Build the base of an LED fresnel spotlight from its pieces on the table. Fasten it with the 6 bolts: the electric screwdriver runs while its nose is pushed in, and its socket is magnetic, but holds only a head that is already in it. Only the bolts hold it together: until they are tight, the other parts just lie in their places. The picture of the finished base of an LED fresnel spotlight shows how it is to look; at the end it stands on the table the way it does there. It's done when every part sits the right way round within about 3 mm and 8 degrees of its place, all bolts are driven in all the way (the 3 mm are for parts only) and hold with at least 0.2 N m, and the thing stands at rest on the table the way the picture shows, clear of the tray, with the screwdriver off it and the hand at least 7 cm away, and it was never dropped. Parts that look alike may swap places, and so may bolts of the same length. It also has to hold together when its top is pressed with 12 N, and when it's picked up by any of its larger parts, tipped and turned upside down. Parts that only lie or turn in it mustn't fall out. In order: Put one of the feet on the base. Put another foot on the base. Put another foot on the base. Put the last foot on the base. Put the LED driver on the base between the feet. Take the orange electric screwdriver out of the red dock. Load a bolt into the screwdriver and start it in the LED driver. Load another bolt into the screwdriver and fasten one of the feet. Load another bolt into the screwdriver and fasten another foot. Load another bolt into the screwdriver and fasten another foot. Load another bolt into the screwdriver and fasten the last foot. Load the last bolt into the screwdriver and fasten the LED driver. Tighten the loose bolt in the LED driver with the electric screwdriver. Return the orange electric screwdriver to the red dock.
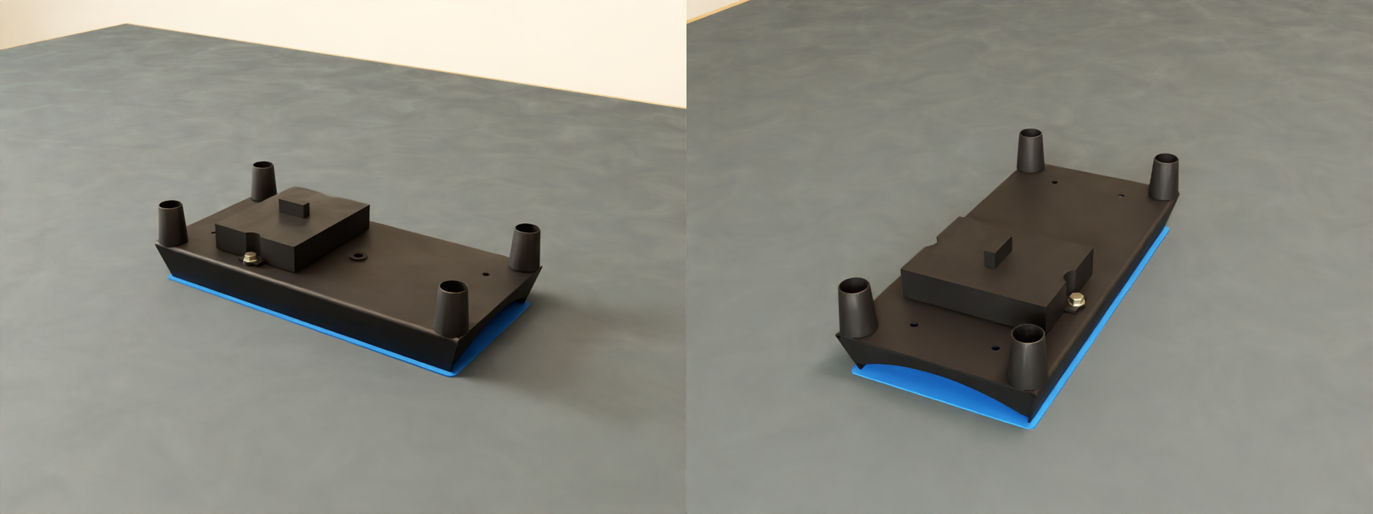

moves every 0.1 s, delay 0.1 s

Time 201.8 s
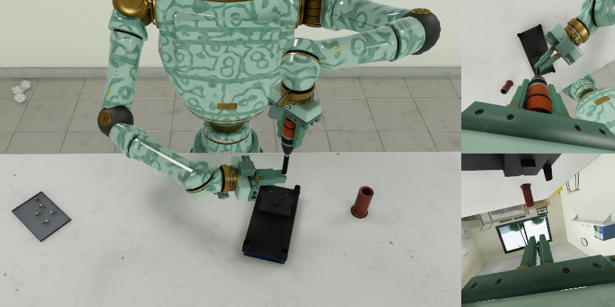C546 R536709432597515519481501598023e426694467 L534676432500600500433500575037e601623461

R502504501
R505512501
R507516502
R506515502
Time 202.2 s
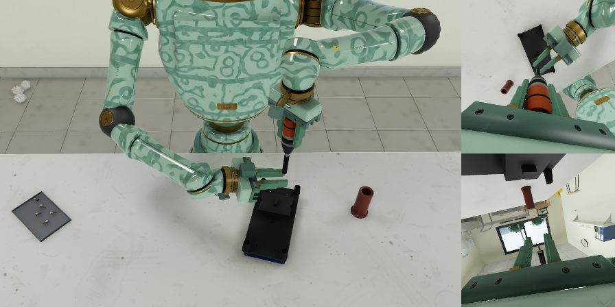C546 R537711432597516519480501598024e428694467 L534676432500600500433500575037e601623461

R504509501
L499498501
hold
hold
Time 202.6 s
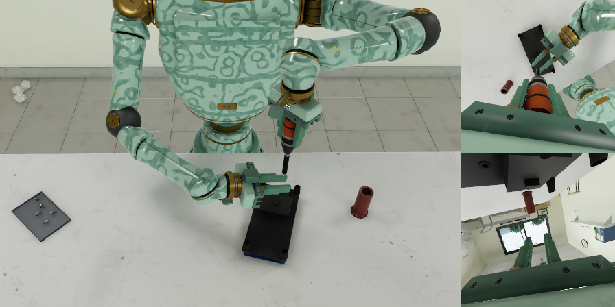C546 R539716432597516519480501598024e431696468 L534676432500600500433500575037e601623461

R500500501
hold
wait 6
R494499499 L500493501
R485500498 L500487501
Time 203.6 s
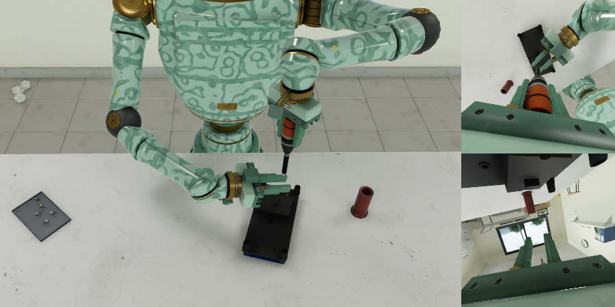C546 R539716432597516519481501598024e431696468 L534676432500600500433500575037e601623461

R472501497499500501500 L503497500
R462502496498500503500 L508518499
R456504496497499507500 L511533499
R452505497496499510503 L511539499e510530500
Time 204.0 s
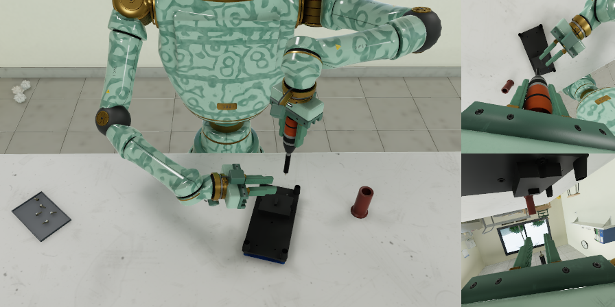C546 R527716431596519518481502598024e422695470 L536677432500600500433500575037e602624462

R450506498496499512500e460481500 L509537500
R448507498496498513495 L508535500
R448506498495498513500 L506530500
R449507499495498513500 L504527501
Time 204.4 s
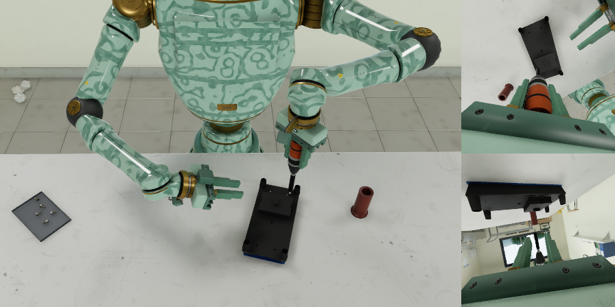C546 R505719429591536518479504598022e404688470 L540695431500600500433500575037e606636462

R448505498495498513500 L501520501
R448505498495498513500 L500513501
R447505499496498513500 L500506501
R447506499496498513503 L500501501
